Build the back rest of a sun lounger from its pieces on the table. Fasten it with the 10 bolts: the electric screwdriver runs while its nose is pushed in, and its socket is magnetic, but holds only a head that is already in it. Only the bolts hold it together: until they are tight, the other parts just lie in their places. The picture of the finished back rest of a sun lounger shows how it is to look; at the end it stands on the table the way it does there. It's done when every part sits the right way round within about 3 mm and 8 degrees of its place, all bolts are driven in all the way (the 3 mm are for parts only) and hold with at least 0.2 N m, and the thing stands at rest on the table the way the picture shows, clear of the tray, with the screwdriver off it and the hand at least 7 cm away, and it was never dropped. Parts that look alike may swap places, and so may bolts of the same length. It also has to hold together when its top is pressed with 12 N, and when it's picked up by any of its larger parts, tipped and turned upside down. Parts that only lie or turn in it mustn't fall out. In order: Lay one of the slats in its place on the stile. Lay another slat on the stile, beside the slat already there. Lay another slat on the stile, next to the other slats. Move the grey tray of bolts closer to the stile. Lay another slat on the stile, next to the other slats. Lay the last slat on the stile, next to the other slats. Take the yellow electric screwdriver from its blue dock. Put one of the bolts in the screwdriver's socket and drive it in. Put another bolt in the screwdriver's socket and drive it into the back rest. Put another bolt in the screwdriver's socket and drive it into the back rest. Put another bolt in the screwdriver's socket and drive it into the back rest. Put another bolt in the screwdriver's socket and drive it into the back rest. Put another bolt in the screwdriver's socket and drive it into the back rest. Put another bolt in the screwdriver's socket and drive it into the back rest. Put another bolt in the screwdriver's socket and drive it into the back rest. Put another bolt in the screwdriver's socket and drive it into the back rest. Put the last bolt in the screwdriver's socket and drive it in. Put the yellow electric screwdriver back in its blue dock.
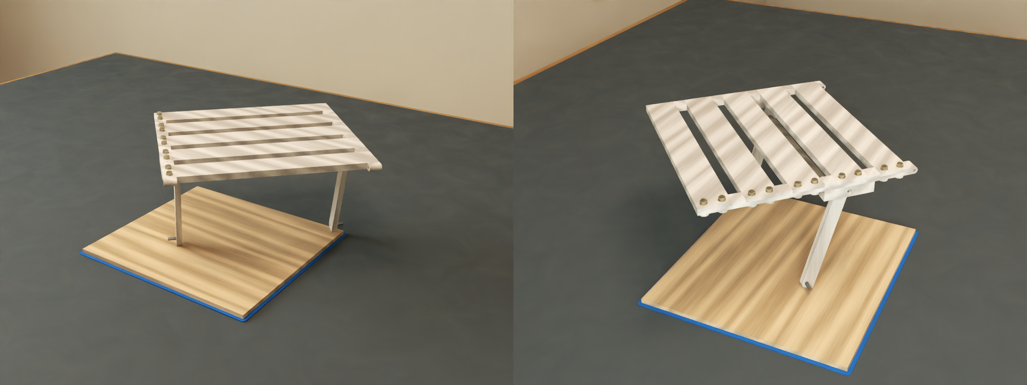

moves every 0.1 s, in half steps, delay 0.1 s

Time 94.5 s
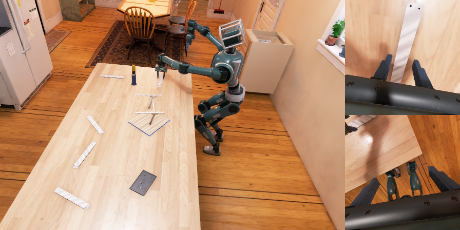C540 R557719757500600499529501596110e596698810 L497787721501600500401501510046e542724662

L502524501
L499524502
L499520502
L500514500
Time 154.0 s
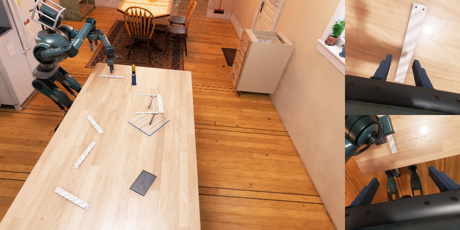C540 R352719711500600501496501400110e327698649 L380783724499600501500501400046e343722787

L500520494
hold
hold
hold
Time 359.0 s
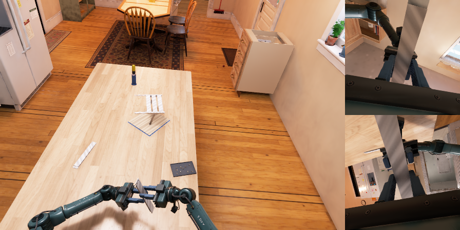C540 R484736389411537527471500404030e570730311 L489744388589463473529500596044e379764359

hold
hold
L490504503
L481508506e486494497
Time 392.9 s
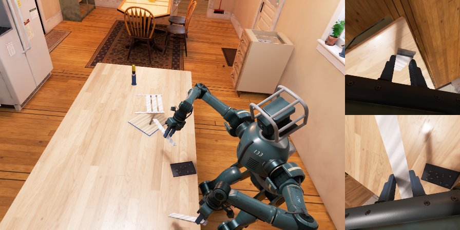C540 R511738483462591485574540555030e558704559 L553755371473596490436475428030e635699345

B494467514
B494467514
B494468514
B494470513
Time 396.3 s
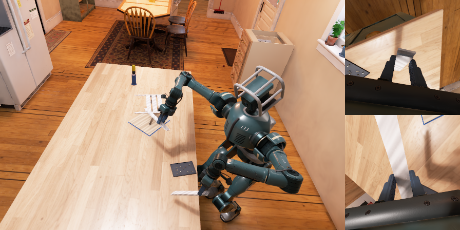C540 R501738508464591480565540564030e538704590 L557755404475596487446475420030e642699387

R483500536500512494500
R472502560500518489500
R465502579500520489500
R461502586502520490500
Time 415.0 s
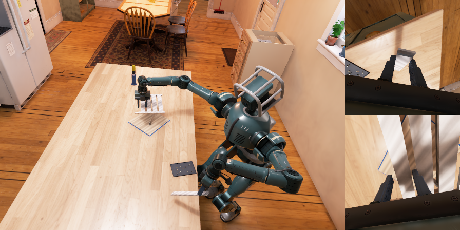C540 R467762577499600499599501512043e539716598 L557755404475596487446475420030e642699387

hold
hold
hold
R499500502
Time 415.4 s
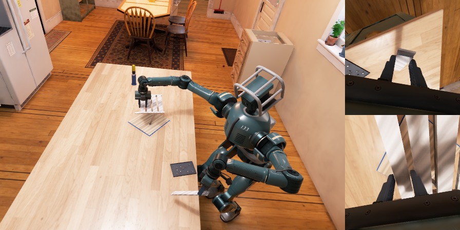C540 R468763577500600500599500512035e539716598 L557755404475596487446475420030e642699387

R500498513 L501496496505502504500
R498494525 L503492492511502510500
R496490535 L503486492519504518500
R496486541 L503480492525508524500
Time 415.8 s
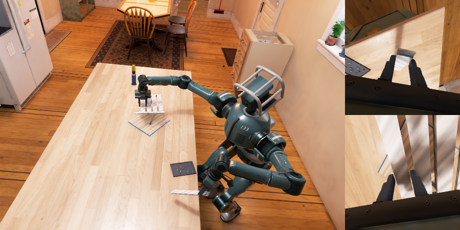C540 R468762581500600500599500512035e539716599 L558753403468594495447477419030e648702385

R497482539 L499474497530508528500
R497478531 L494470504534508529500
R497476520497498501500 L488470515534510529500
R500474506495494502500 L483472524534510529500
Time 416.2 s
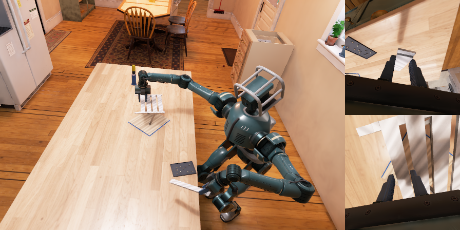C540 R467757588500600498599501513035e540715599 L556747404448583519445485418030e658710382

R507460486483488505500 L478474530534510529500
R516448467472480507511 L477476534532508529500
R525446443464476506500 L478476539533508527500
R533448420459474507500 L476476542535510527500
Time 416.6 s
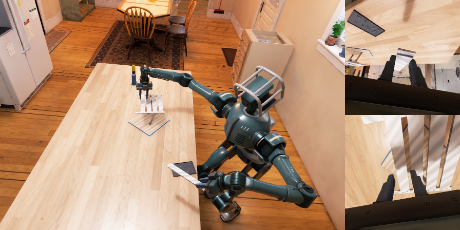C540 R469748584497599483597507523035e541714602 L552742410435566539443492419030e661715381

R540454406461476503500 L475480546534512529500
R543462405463480502500e515502518 L477482547534510529500e494528498
R542468402465482498500 L477482547535510527500
R540468402465484496500 L477480547535512527500
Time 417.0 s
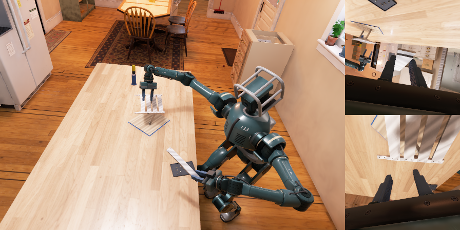C540 R479738561501588453591519537046e546715607 L546737421428535560436500423030e660723380

R540470400468486495500 L475482546535512527500
R542474400469486493500 L475486546535512527500
R542476400469488493500 L477486547535512527500
R542474400467488490500 L477488547535512527500
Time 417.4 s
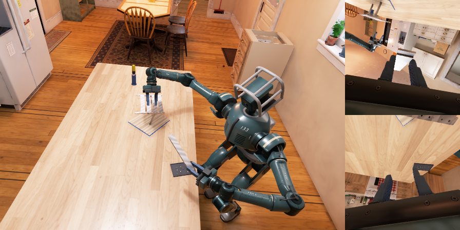C540 R488732542509577436588523541046e545716607 L541734430429507570430504429030e655731380

R543474403469490487500 L479488546533512527500
R544474401471490487500e490500488 L480490544535512527500
R544476401471490485500 L482494544535514527500
R543476403472492484500 L483496543533514527500
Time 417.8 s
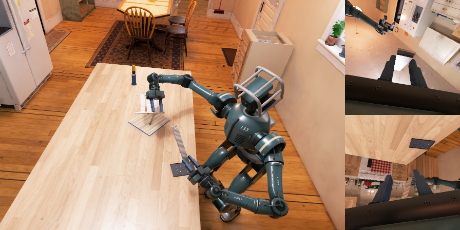C540 R499726518523557421587525543046e543718604 L536732441440470574421506439030e642753385

R543478405473492482500 L483498541533514527500
R543476405473492482500 L484500539534514525500
R545476404475494480500 L485502537534514525500e443560563
R544478407476494479500 L487504531530512523500
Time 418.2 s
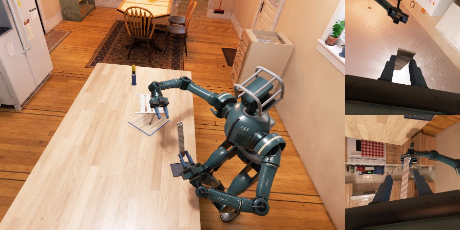C540 R507721500533539414588521543046e539720600 L533732448455445570415504448030e632766394

R543478409477494475500 L492504523521508518500
R542480407478494473500e474514454 L495504515513506511500
R542480407479494471500 L497502508507504505500
R543484411479494469500
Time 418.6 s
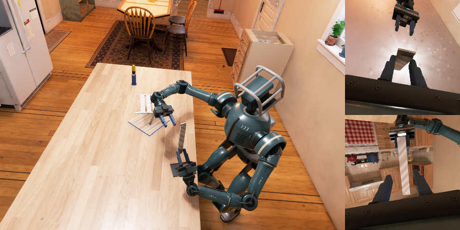C540 R519716477544514411589509545046e533723588 L531733452467430563411501454030e623773406

R536490424484496475500 L499502502
R530492441490498481500e486512461
R521496461495500490500 Le499506496
R512498479e497500486
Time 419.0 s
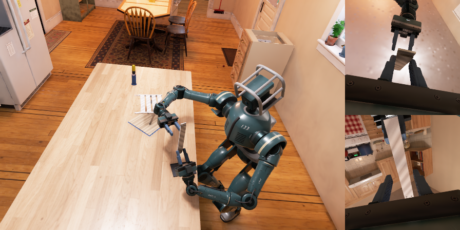C540 R525714463547500412588500547046e530727579 L531733453467430563411501454030e623773406

R503500491
hold
hold
hold
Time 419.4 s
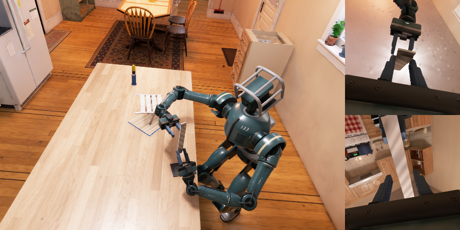C540 R526714462547500412588500547046e529726578 L531733453467430563411501454030e623774405

hold
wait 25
R503502497
R507504486498500499500
R510504478497500497500
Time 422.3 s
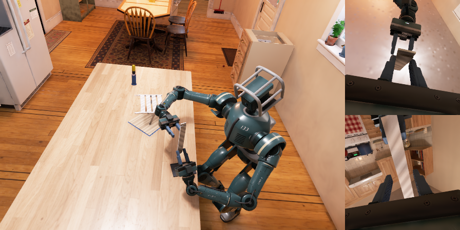C540 R526714461546500411589500546046e529727578 L531733453466430563411501454030e623774405

R511502474
R513502475
R513502477
R509500482
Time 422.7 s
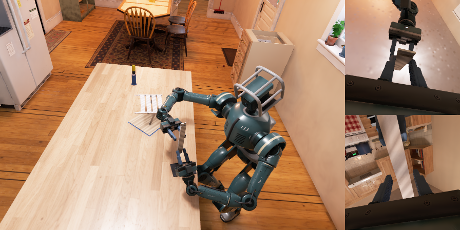C540 R529715455546498411589499547046e528728574 L531733453466430563411501454030e623774405

R506500489
R502500494
hold
hold
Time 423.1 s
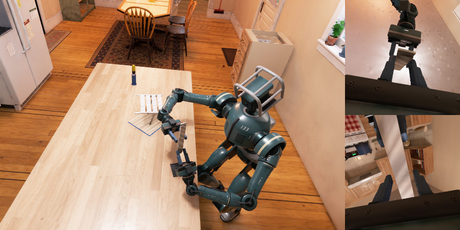C540 R530715454547498412589499547046e528728572 L531733453466430563411501454030e623774405

R500500500498500499474
hold
hold
hold
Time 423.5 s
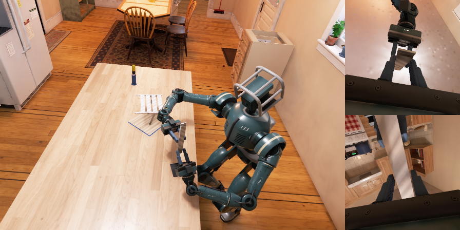C540 R530715454546497412589499547032e528728572 L531733453466430563411501454030e623774405

hold
hold
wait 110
L500500500500500500516
hold
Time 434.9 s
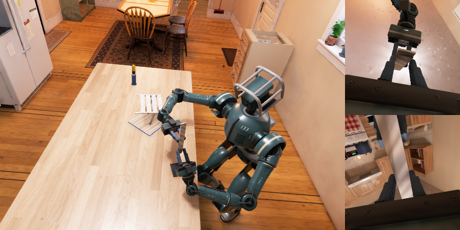C540 R530715454547497412589499547030e528728572 L531733453466430563411501454030e623774405

hold
hold
hold
L504506495
L507512488
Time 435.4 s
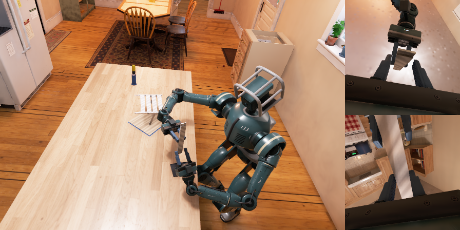C540 R530715454547497412589499547030e528728572 L531733453466430563411501454046e623774405

R500500500502500501500 L510522478
R499500504504502501500 L514528473497498501500
R489504519511502504500 L515522471491490501500
R478510537521502507500 L512508472483482500500
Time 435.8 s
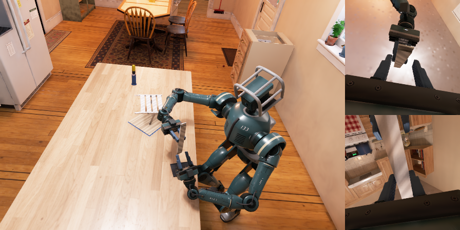C540 R530715454546499411589499546030e528728573 L533737449466430563412500453046e626775404

R465516562530504511500 L509490476470472500500
R456520580536506513500e520446552 L506478479460464498500
R450520591536506513500 L507472479456462499500
R450520592534504512500 L509472476453462500500
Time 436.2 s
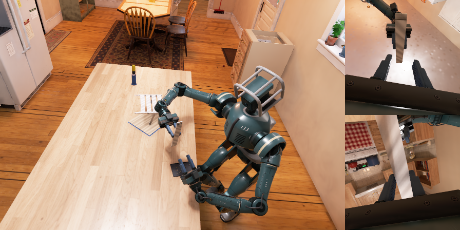C540 R523718467542520412590497543030e531719582 L535736443452445568423489437046e635770396

R447522594533504510500 L508474471449464501500
R446520595530506511500 L509472469446468502500
R449520594528506510500e518480528 L510476472447474500500
R446522595528506510500 L513478471445476499500
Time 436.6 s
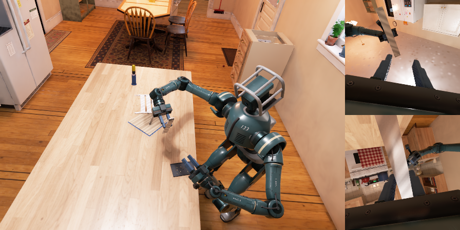C540 R510723490535547419593495537030e536712592 L537729437432475569443459428046e648751384

R447520594528504510500 L514478467443478499500
R447520594528504510500 L515478465441482498500
R447520594528506510500 L517482464442486496500
R445522595528506512500 L519484460440488495500e533410497
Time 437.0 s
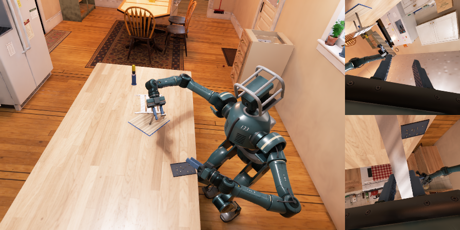C540 R498728510528565429594495532030e538711595 L540724430421505562453432444046e657730380

R446524595528506512500 L521486461438492495500
R446524597528506512500 L521488461439494493500
R445526599528506510500 L519494458438496490500
R446522597528506512500 L520492456438500490500
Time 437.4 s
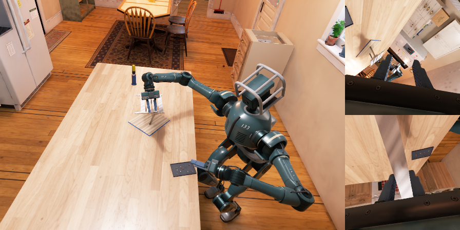C540 R487732529519578441596497527030e539708597 L545722422419531550452417472046e661719380

R446522595528506512500 L522496457439504487500
R446524595528508512500e498494482 L523502459440506485500e492466510
R449528594529508513500 L520508463442510483500
R449528594529508515500 L520510463443512482500
